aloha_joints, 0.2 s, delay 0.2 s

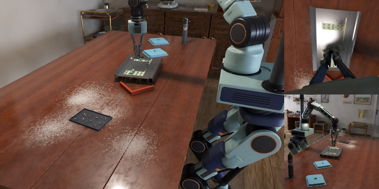R joints 45 49 32 81 -29 59 59, 554 -241 111, -1 -1 -100, -90 -43 1, 7. Torso joints 323. Base. Camera 108 933 554, 30 -82 -49, -94 -34 0
[0.784, 0.857, 0.566, 1.422, -0.500, 1.021, 1.027, 0.05, 0.323, 0.000, 0.000, 0.000]

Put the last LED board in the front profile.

[0.800, 1.004, 0.482, 1.130, -0.456, 1.112, 1.077, 0.00, 0.323, 0.000, 0.000, 0.000]
